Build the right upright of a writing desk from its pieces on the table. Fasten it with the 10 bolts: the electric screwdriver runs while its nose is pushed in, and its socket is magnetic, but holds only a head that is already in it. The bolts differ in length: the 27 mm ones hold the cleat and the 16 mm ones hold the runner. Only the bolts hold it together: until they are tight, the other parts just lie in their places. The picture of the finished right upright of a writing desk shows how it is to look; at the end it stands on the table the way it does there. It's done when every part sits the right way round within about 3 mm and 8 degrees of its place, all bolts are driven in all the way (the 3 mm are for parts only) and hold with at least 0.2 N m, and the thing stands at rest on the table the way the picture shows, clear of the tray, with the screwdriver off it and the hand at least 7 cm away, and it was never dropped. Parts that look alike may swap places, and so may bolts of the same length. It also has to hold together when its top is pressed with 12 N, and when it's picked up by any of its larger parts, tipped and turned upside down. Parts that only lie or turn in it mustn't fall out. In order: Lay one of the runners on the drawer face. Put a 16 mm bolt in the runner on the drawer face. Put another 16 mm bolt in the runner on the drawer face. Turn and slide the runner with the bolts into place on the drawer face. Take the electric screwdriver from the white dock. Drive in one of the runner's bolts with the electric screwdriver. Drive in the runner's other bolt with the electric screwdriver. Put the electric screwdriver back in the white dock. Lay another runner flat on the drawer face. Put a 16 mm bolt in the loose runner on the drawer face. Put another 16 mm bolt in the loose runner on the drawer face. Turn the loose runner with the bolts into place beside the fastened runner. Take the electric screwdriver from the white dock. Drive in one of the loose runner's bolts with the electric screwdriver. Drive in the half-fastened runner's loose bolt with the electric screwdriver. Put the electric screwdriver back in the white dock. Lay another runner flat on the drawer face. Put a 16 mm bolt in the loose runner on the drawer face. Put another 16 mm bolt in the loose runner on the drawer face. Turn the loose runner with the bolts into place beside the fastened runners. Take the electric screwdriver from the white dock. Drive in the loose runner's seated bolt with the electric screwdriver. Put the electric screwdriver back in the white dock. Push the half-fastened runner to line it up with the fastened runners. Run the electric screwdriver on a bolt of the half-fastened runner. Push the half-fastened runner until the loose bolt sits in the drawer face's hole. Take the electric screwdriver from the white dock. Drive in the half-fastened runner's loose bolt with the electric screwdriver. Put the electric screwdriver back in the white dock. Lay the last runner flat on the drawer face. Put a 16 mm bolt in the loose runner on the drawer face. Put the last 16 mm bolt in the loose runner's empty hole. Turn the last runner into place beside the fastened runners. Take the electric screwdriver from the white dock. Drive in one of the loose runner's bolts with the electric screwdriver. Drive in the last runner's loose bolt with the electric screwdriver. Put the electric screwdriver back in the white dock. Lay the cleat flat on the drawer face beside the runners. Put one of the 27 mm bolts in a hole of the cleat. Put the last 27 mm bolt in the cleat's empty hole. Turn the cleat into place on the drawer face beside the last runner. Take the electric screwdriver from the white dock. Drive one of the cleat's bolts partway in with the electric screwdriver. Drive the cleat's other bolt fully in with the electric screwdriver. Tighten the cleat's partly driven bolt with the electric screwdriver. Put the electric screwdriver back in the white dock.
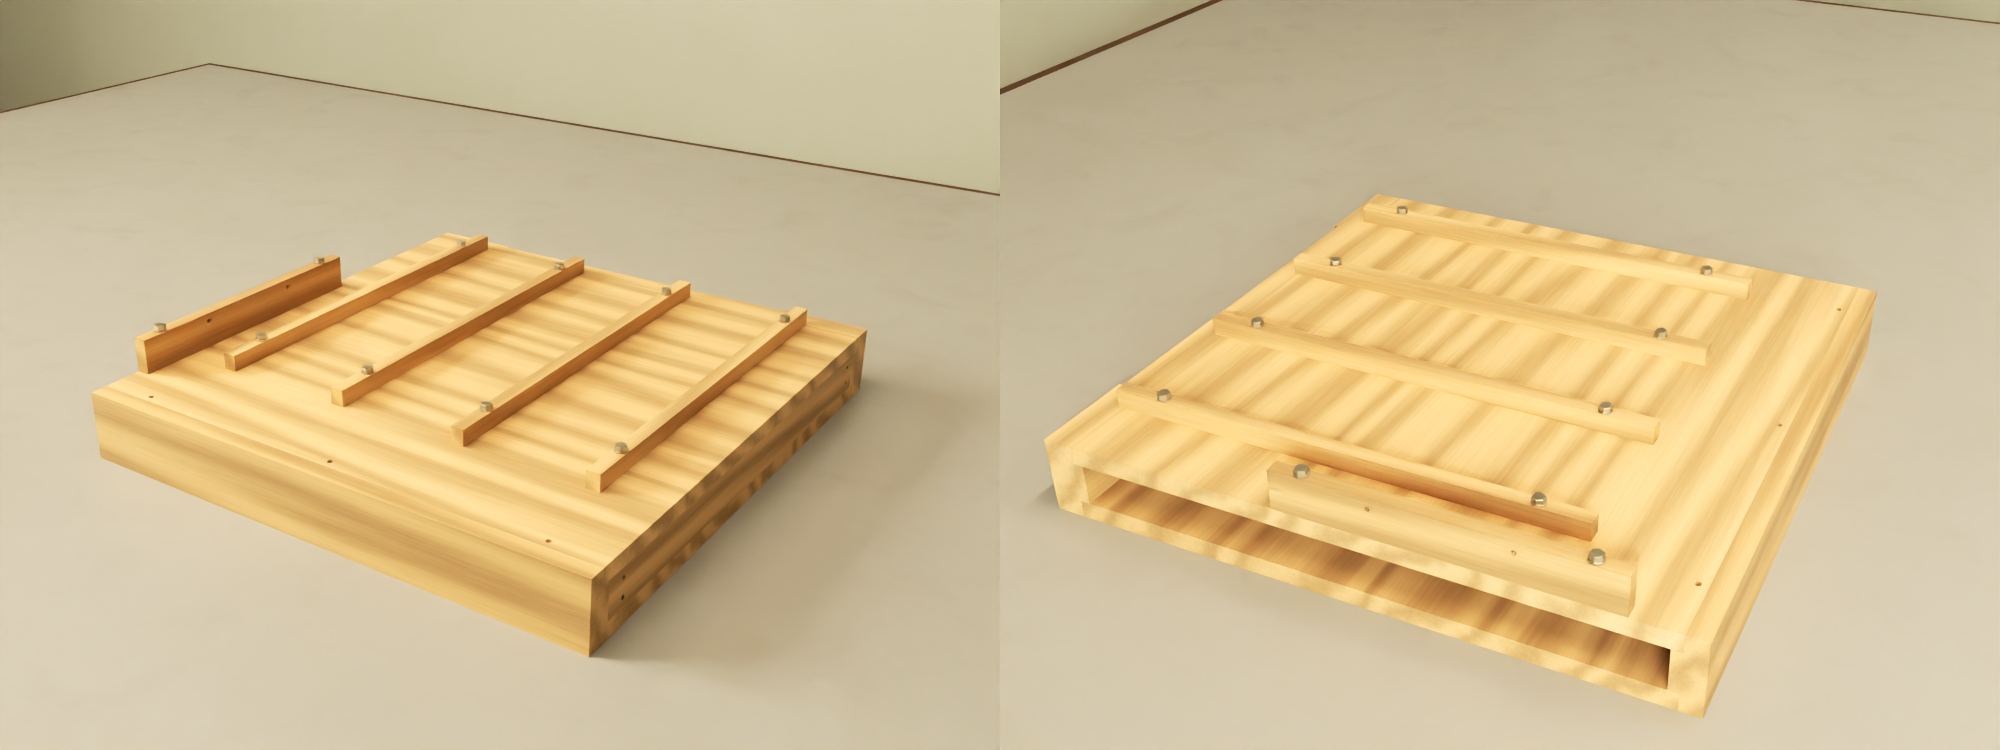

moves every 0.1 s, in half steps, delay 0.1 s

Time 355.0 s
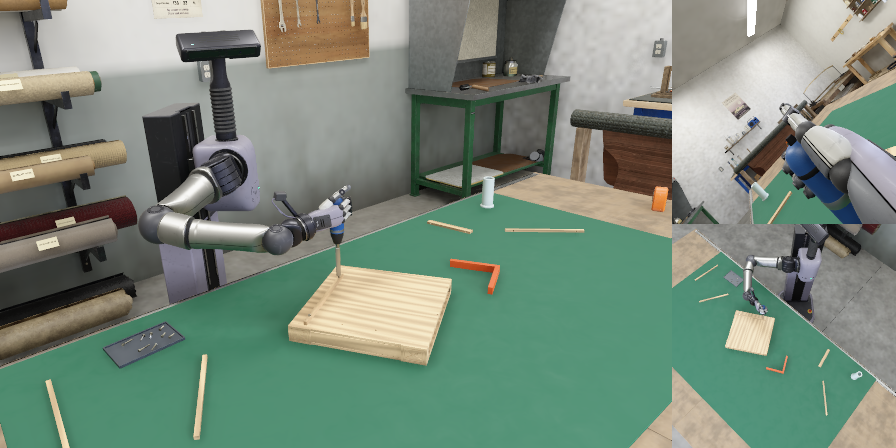C522 R499603555527485595596494472000t558579566i518541578m504537575r490537573e393609538

hold
hold
hold
hold
R502506501
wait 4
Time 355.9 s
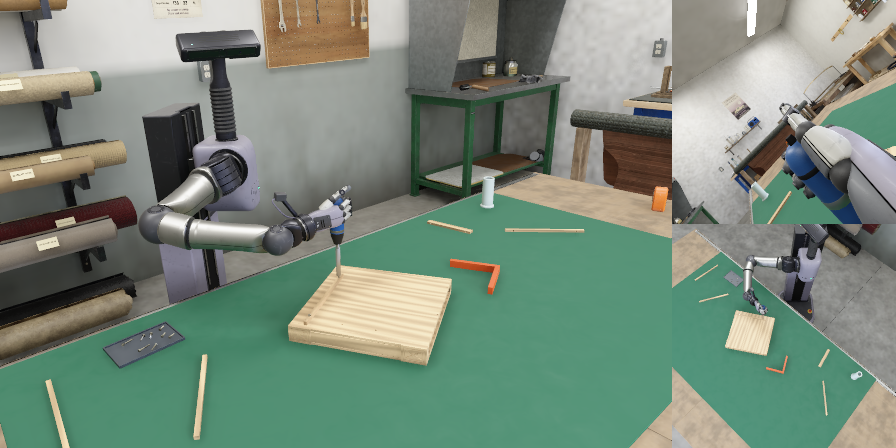C522 R499604556527485595596494472000t558579566i518541578m504536575r490537573e393609538

hold
hold
hold
hold
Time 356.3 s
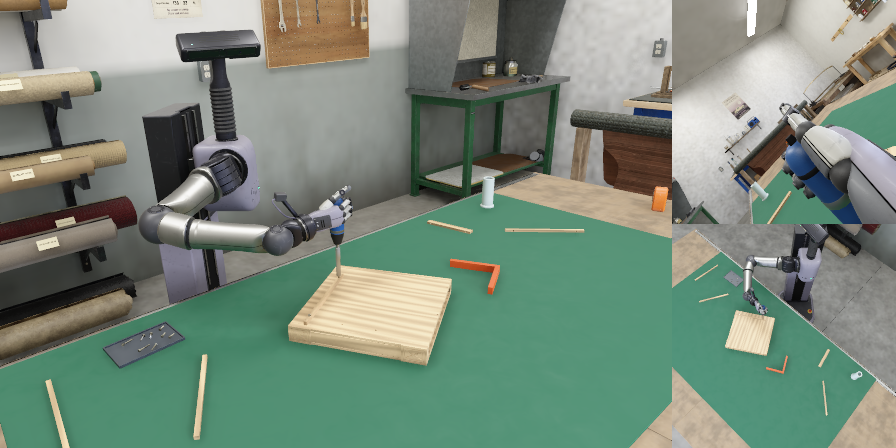C522 R499604555527485595596494472000t558579566i518541578m504537575r490537573e393609538

hold
hold
hold
hold
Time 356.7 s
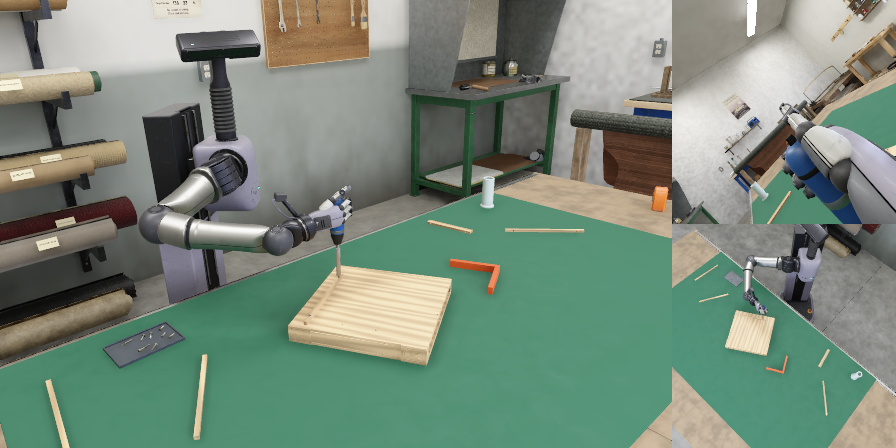C522 R499604555527485595596494472000t558579566i518541578m504536575r490537573e393609538

hold
hold
hold
hold
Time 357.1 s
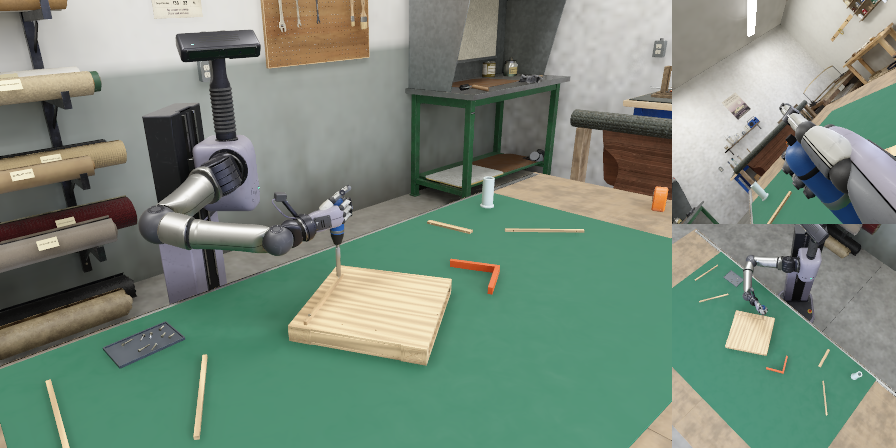C522 R499604555527485595596494472000t558579566i518541578m504537575r490537573e393609538

hold
hold
hold
hold
